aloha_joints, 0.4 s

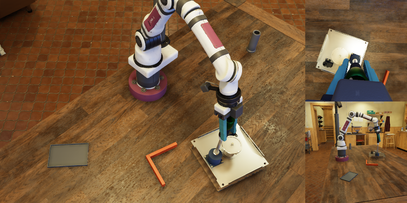R joints 13 22 89 -15 63 -28, 462 -95 1011, 26 -2 -97, -6 -100 0, 34. Camera 673 -657 1880, -42 44 -79, 70 71 2
[0.223, 0.377, 1.562, -0.253, 1.107, -0.483, 0.42]

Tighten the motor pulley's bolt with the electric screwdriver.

[0.222, 0.380, 1.572, -0.248, 1.093, -0.478, 0.00]
